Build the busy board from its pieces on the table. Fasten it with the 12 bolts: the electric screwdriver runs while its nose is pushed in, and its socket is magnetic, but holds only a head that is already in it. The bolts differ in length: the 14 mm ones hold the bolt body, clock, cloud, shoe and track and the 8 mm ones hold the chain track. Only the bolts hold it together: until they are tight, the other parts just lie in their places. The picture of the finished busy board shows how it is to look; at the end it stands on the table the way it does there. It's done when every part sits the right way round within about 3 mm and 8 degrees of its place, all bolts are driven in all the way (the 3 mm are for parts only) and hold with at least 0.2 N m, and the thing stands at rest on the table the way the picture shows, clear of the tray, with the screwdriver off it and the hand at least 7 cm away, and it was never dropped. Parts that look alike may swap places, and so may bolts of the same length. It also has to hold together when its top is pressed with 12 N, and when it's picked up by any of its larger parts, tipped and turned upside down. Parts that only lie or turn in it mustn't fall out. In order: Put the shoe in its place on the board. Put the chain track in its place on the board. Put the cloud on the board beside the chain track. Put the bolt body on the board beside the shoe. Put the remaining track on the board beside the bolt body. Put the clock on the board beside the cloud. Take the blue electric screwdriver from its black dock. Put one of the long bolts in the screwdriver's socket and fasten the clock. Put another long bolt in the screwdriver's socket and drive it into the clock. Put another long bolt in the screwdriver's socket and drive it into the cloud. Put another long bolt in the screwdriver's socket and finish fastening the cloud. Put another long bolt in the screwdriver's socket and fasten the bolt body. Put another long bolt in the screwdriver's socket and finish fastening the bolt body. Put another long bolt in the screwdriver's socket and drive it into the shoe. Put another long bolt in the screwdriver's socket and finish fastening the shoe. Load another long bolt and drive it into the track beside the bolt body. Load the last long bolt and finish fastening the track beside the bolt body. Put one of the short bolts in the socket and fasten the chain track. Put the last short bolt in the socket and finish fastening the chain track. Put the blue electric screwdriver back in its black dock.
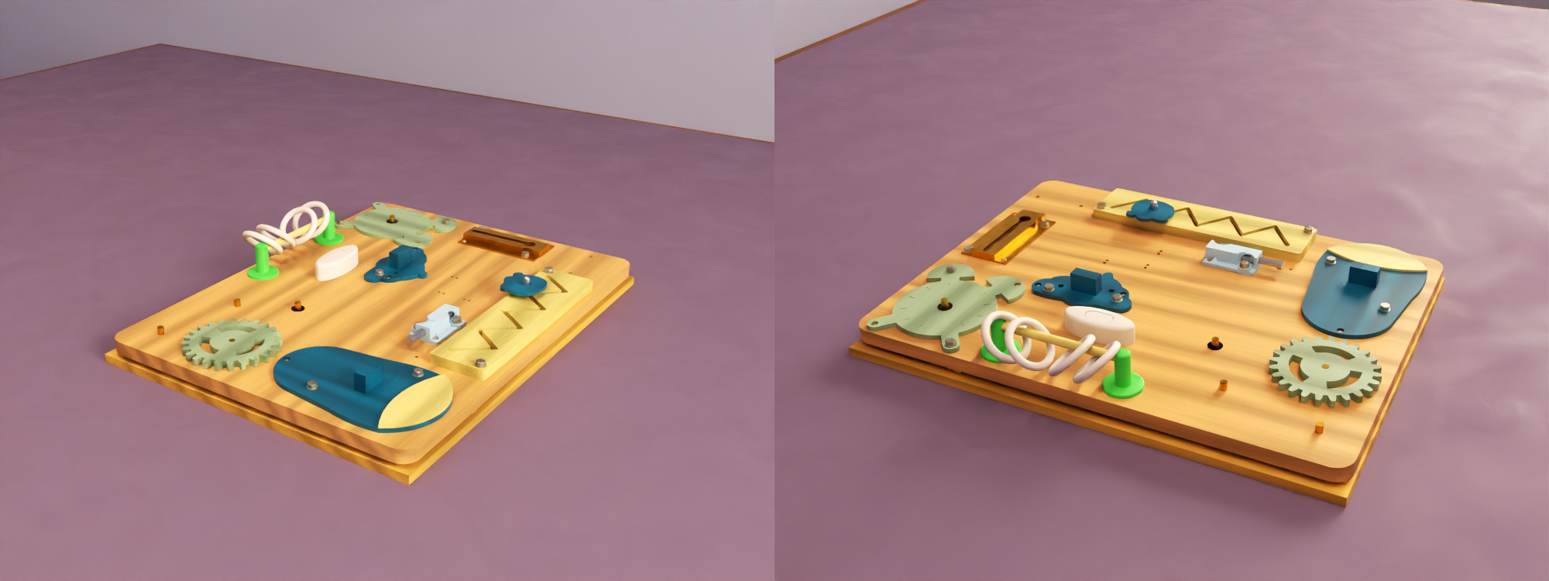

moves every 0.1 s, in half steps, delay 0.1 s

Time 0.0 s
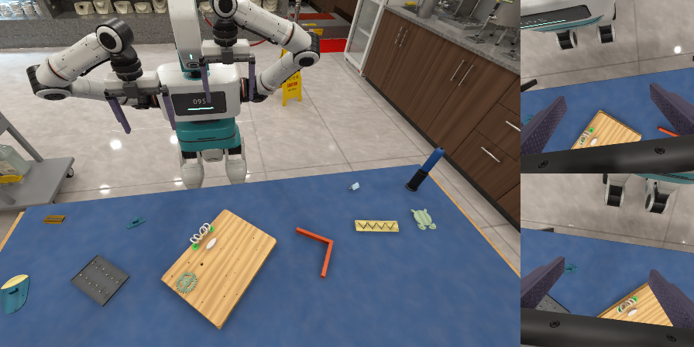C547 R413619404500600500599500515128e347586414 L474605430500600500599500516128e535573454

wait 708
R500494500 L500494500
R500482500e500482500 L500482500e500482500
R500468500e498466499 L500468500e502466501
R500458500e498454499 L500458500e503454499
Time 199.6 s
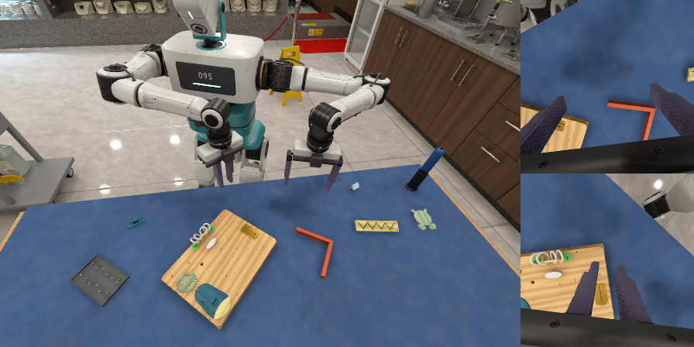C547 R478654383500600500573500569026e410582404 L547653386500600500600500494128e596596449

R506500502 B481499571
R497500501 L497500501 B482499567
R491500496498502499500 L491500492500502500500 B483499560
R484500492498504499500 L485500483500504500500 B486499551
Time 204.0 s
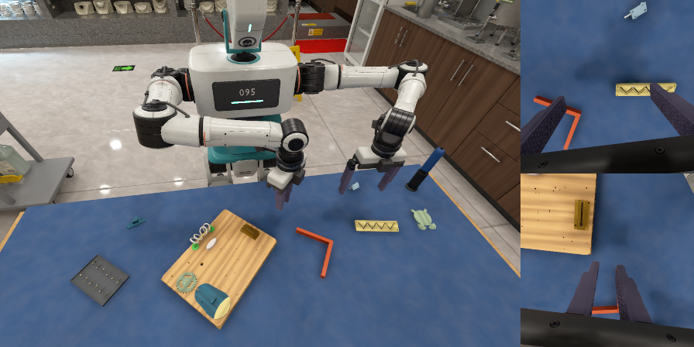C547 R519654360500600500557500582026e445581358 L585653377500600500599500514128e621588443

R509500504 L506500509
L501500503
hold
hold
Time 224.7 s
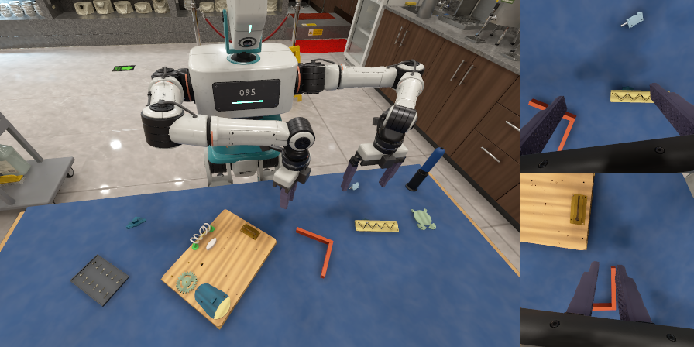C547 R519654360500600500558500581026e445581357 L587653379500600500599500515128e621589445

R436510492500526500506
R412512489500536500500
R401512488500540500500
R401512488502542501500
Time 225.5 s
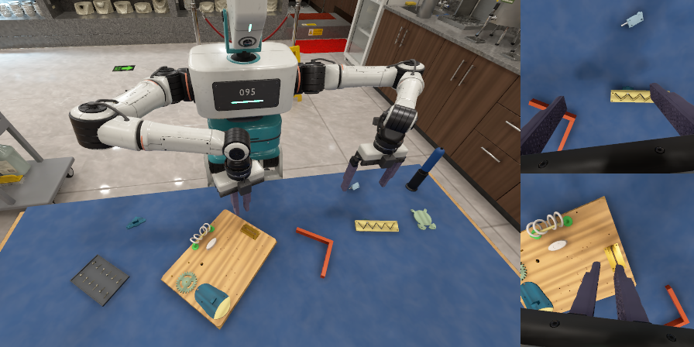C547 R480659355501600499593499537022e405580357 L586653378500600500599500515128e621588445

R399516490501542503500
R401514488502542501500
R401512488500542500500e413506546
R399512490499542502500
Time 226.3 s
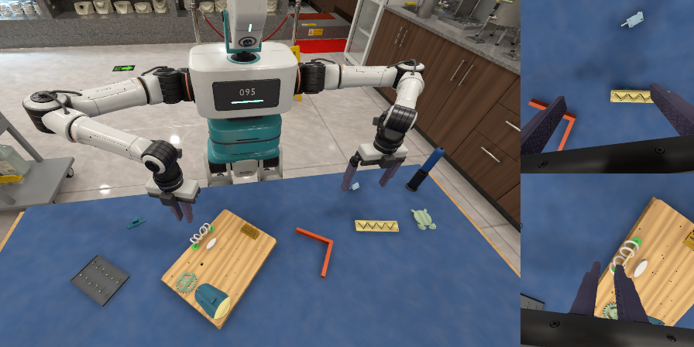C547 R436665351500600500596500473022e367587380 L586653378500600500599500515128e621589445

R401518505499542502500
R405522515502544501500
R407526526502544501500
R410528532499542502500
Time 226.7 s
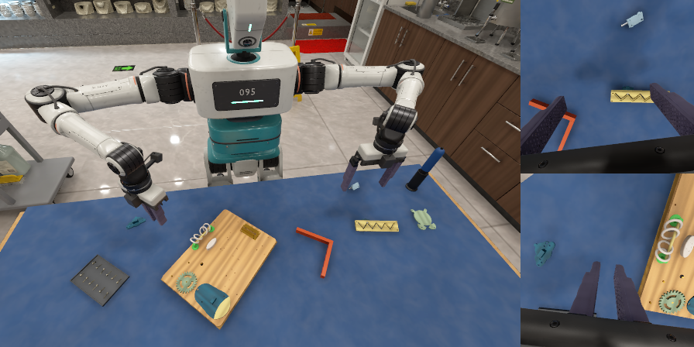C547 R415670354500600500582500443022e355592398 L586653378500600500599500515128e621589445

R411528538499542502500
R412530541502542501500
R413530539502540501500e481526595
R417530537499538502500
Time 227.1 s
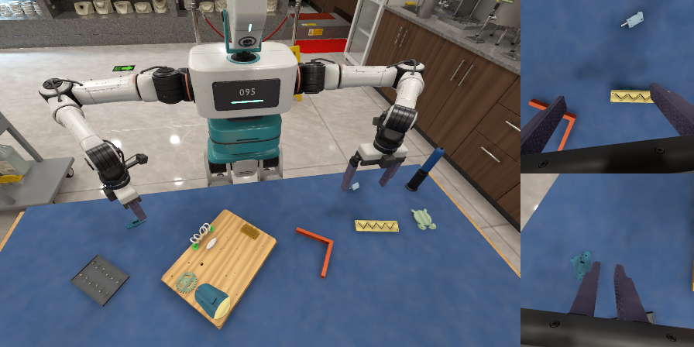C547 R395677362500600500560500420022e348598420 L586653379500600500599500515128e621589445

R442532524499528502500
R470534514502514501500
R490524505502504501500
hold
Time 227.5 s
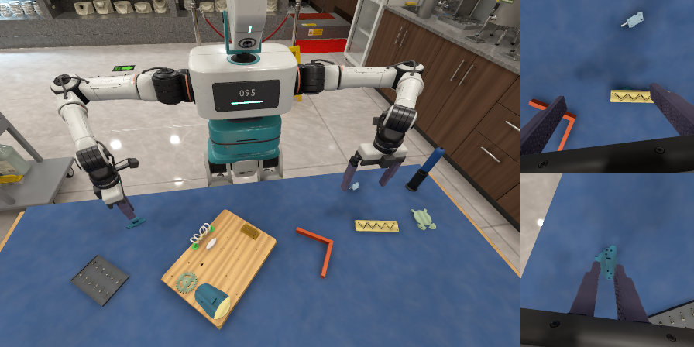C547 R387683366500600500548500413022e348599428 L586653378500600500599500515128e621589445

hold
hold
hold
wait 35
R501510498
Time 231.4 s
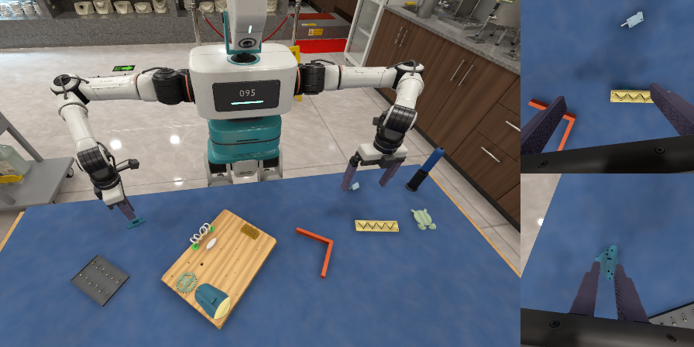C547 R387683366500600500549500413022e348599428 L586653378500600500599500515128e621589445

R500522496500502500500
R500532496
R499538497
R498536499
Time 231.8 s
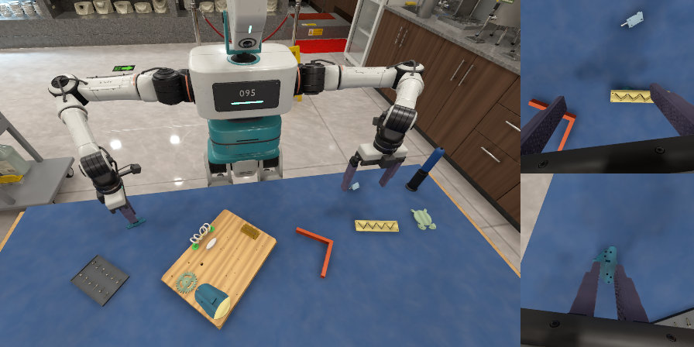C547 R387690365500600500548500412022e348599425 L586653378500600500599500515128e621589445

R500528500
R500516500
hold
hold
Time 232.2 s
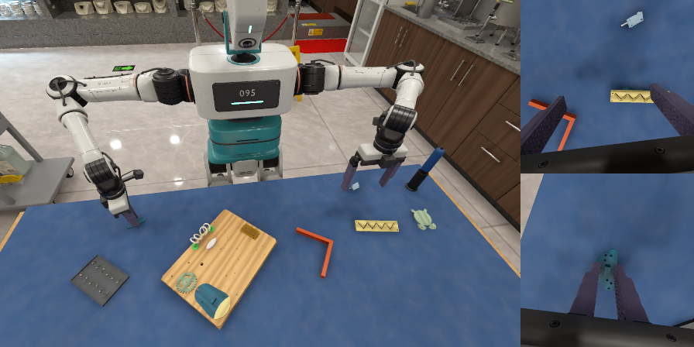C547 R387694365500600500548500412022e348599423 L586653378500600500599500515128e621589445

R500500500500500500478
hold
hold
hold
hold
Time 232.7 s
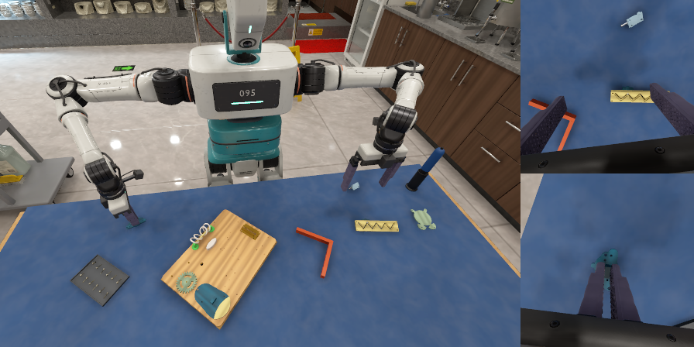C547 R387694365500600500548500412007e348599423 L586653378500600500599500515128e621589445

hold
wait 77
L500500500500500500490
R500494500 L503508509500498500500
R500484500 L509518523500494500468
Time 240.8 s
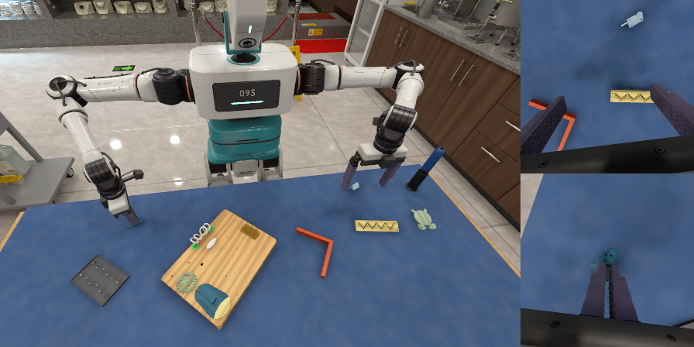C547 R387693365500600500548500412007e348599423 L587654379500600500599500516128e621590446

R506466499500508500500 L517532540500488500500
R513448499500518500500 L525544554500484500468
R529436495500538500500 L528552563500482500500
R548430488500562500500 L529554566500480500490
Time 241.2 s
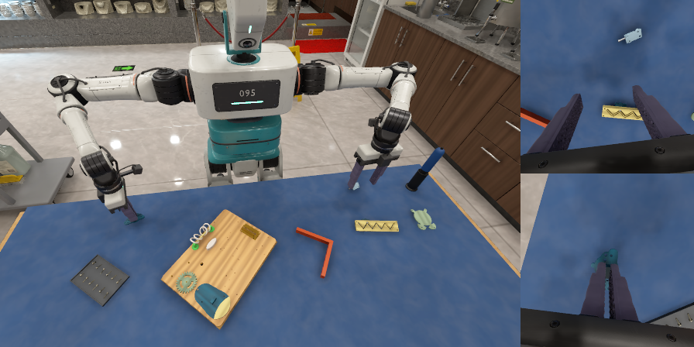C547 R390683364500600499533499406007e348599425 L591663390500600500596500527077e621596459

R563440484502574501500 L528554568500480500500
R571456479500574500500 L529554566500480500500
R567474481500562500500 L528552563500480500500
R554488487501548498500e514482445 L525552561502482501500
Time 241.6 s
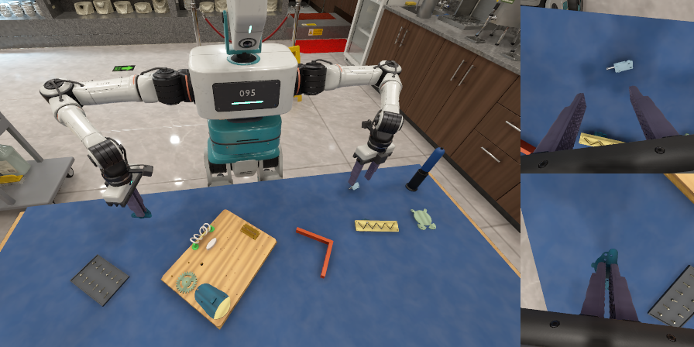C547 R404673360499600500482499402007e350596411 L598675405500600499591500541067e617601477

R540498490501534498500 L518548545501486498500e481512545
R531500492498526499500e511488469 L511542524
R544500488498536499500 L503526507500498500500e497506505
R565500480500552500500e531476430
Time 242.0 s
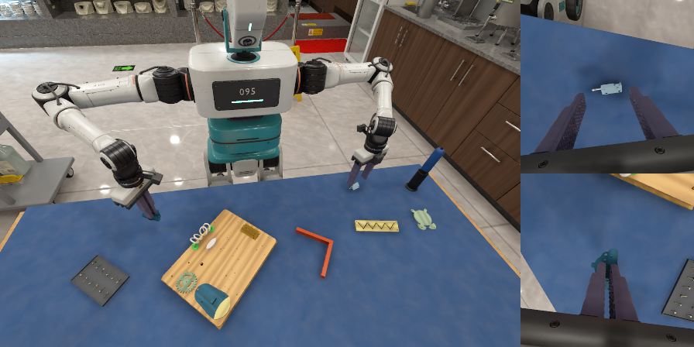C547 R413672358499600500456499410007e353594402 L600683411500600500588500547067e615602483

R578502479500562500500 L500502500e500506500
R582498477498566499500e549476420
R565498485501554498500
R542496487498536499500
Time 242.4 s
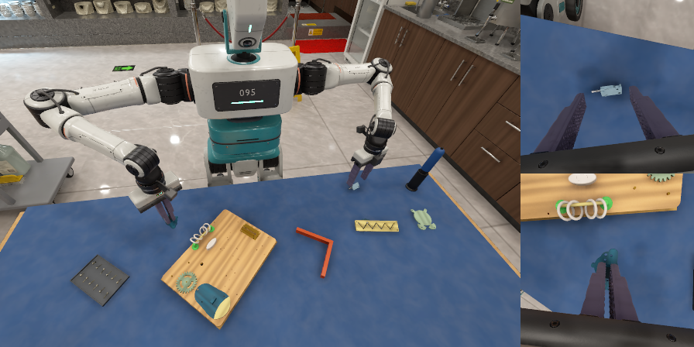C547 R429672353499600501422500438007e363589385 L600684411500600500588500547067e615602483

R534502491498528499500
R540500490500530500500
R557500485501546498500
R577500481498562499500
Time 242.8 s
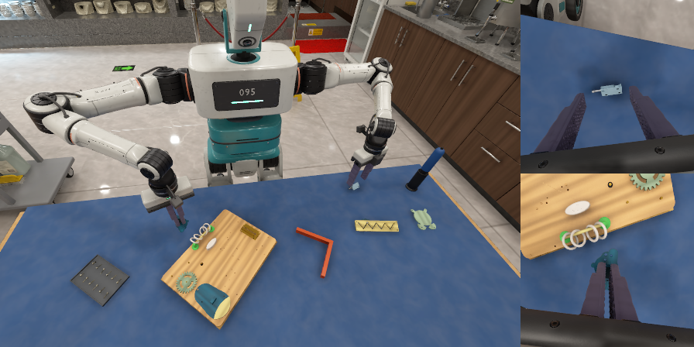C547 R439672351499600501408500462007e371588377 L600684411500600500588500547067e615602483

R580500480500564500500e567490443
R569500482500556500500
R549498486498540499500
R531498492499526497500
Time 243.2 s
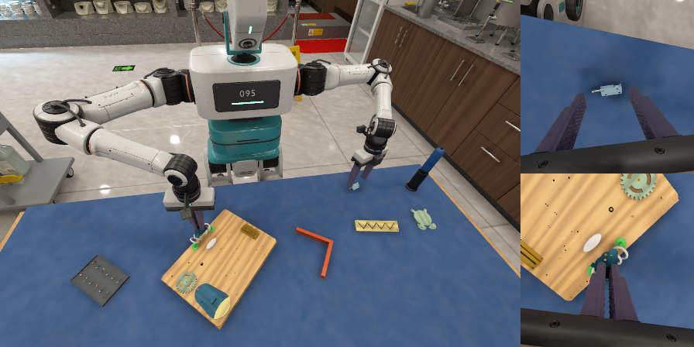C547 R454672347499600501400499502007e384586366 L600684411500600500588500547067e615603483

R537504491501530498500
R554508487500544500500
R564522482499558502500
R566540483498568499500
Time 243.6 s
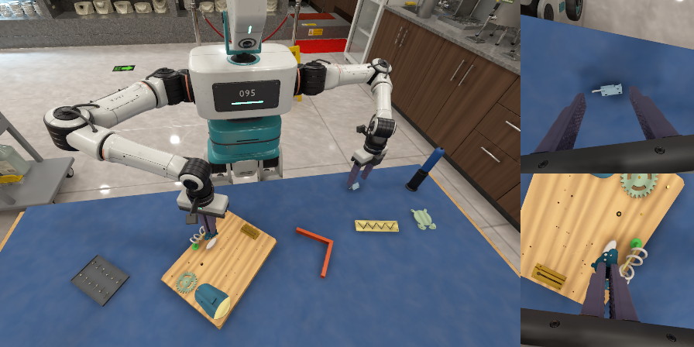C547 R464674344500600501406499534007e394588360 L600684411500600500588500547067e615603483

R548552488498552499500
R523552494498526499500e529520488
R506534499498510499500 L500500500
R500514500
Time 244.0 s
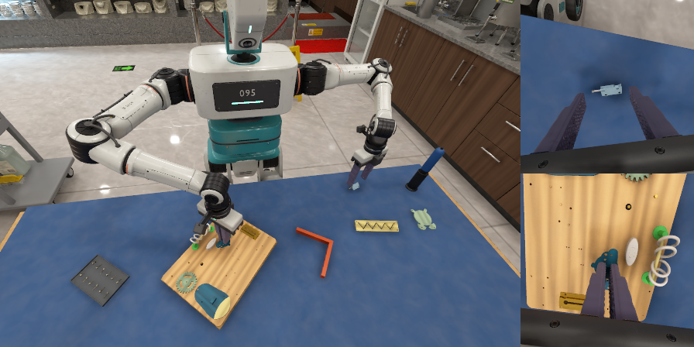C547 R471684343500600501418500557007e402592357 L600684411500600500588500547067e615602483

hold
hold
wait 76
L500502500
R500508500 L500516500
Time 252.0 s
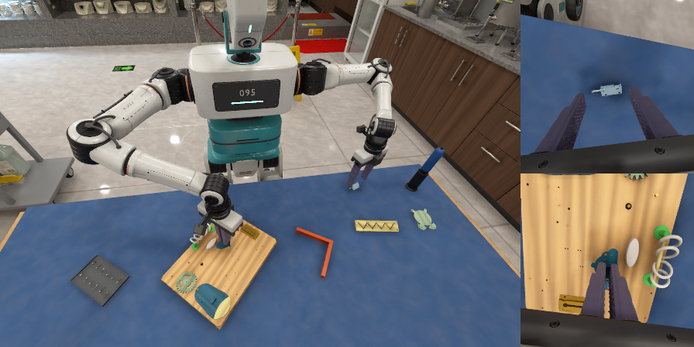C547 R471685343500600500418500557007e402592357 L600684411500600500588500547067e615603483

R500516500 L498530499
R501518498502498501500 L499536497
R500516500 L500534500
L500530500
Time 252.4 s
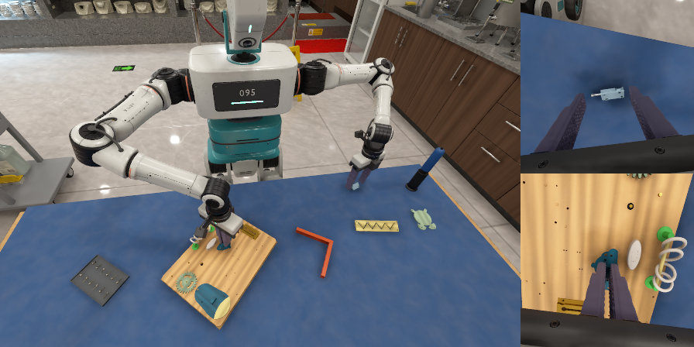C547 R471688342500600501417499556007e403594357 L600691411500600500588500547067e616601480

R500504500 L500524500500500500460
L499514502500500500460
R500504500 L500506500500500500460
R500504500 L500500500500500500460
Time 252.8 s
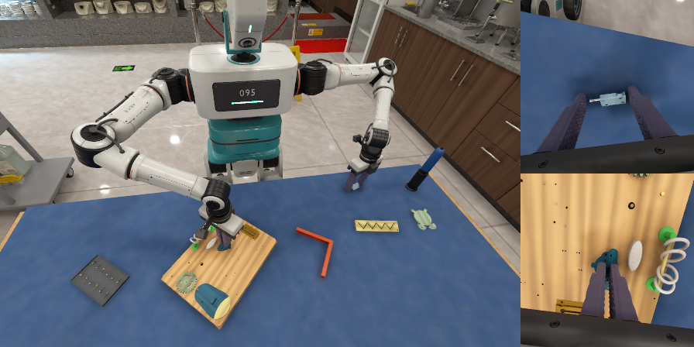C547 R471689342500600501417499556007e403595357 L600695411500600500588500547052e617601478

R500504500 L500500500500500500490
R500504500 L500500500500500500490
R500504500 L500500500500500500490
hold
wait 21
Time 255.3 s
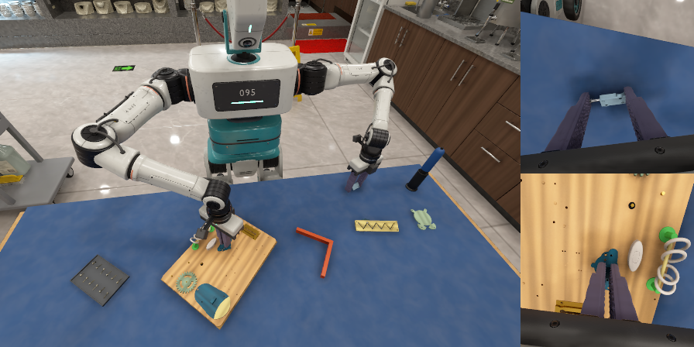C547 R471689342500600501417499556007e403595357 L600695411500600500588500547052e617601478

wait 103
L501498498
R500502500 L501492498
R500500500500500500514 L499482497
R500498500500500500511 L492464495501498503500
L482450488502496508500
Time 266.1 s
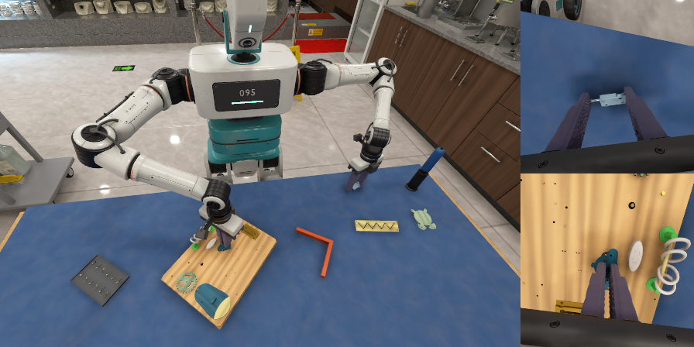C547 R471689342500600501417499556007e403595357 L600692410500600500588500548052e616601479

R500492500 L453454470508488522500
R500482500 L421466449511480535500
R504466500499498494500 L409472439513478542500
R512448500498494489505 L407472438512478544500
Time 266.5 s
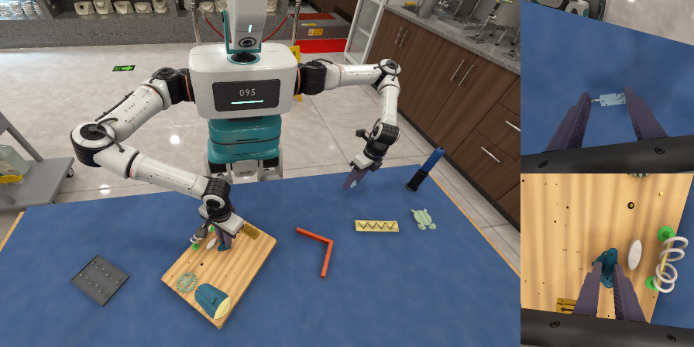C547 R471686342500600501417500556018e402593357 L587682402481598505581513557052e620598466

R529432502493486474500 L405470437513476542500
R546420506487476461510 L405470434513476542500
R553414506484472454500 L406468435516478541500e500482415
R555412507483472453500 L410468437519480541500
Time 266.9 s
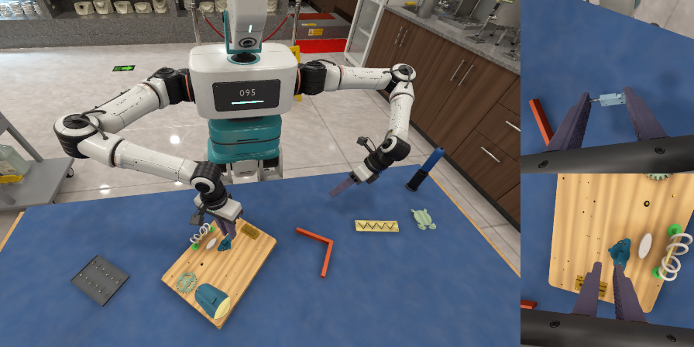C547 R479670343523597495413523543028e390589362 L567675388450586510563529572052e622595447

R555410507483474453500 L410470437521480542500
R552412508480474454500 L412470436521480542500e484506418
R556414505477476454500 L412466436522482540500
R559424505478478457500 L411466438524484540500
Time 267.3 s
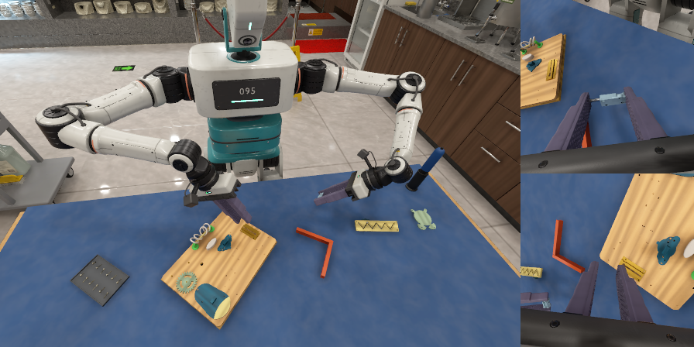C547 R491650345556582489421557520028e379590369 L547668374425564513542532585052e618595428

R549464501487486472500 L412466436526486541500e467530422
R537504498496494488500 L415466436526488541500
R521514497 L415466436526490541500
L414468438529490540500
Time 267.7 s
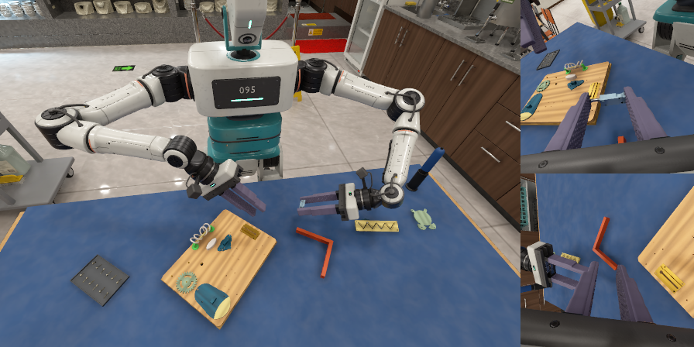C547 R501645345570570488430571508028e380593368 L528660360408536516526524594052e609604411

L416468439530492538500e442552432
Re499498502 L419468438528492537500
L435470446523494531500
L455476464516496522500
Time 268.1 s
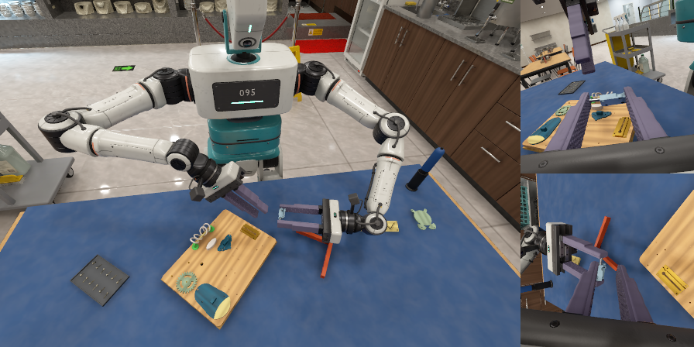C547 R501645344571570488431571508028e380593368 L510653346401504516516509598052e596616397

L477488480509496513500e474514485
R500502500
hold
hold
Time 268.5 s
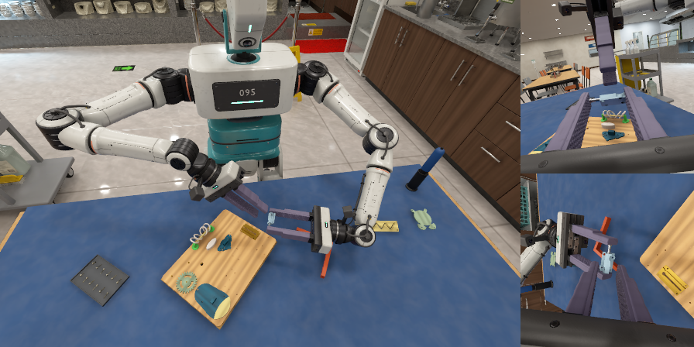C547 R501645345571570488430571508028e380592368 L506650342401495514514504599052e593618395

hold
hold
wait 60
R503504499
R510510499
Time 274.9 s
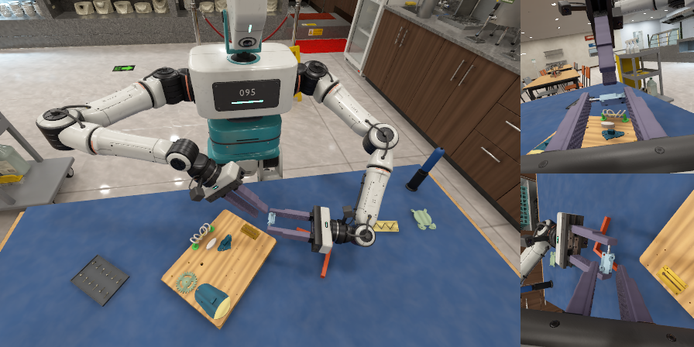C547 R501645345571570488430571508028e380592368 L506651342401496514514504599052e593618395

R518518498
R525526495
R527526496502500501500
R521520497
